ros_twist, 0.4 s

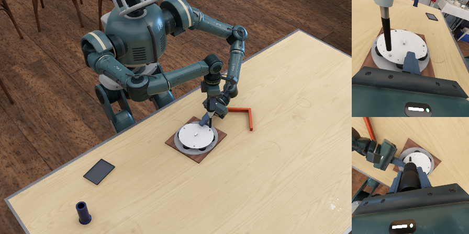R 459 56 195, 0 0 -100, 82 -57 0, 37. L 409 53 39, 9 -93 -36, -100 -9 0, 0. Base. Camera 1393 -872 1432, -55 44 -71, 64 77 -2

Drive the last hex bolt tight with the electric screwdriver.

right_twist: {linear: {x: -0.001, y: 0.001, z: -0.007}, angular: {x: 0.00, y: 0.00, z: 0.00}}
right_gripper: {position: 0.027}
left_twist: {linear: {x: 0.000, y: 0.000, z: 0.000}, angular: {x: 0.00, y: 0.00, z: 0.00}}
left_gripper: {position: 0.000}
cmd_vel: {linear: {x: 0.000, y: 0.000}, angular: {z: 0.000}}
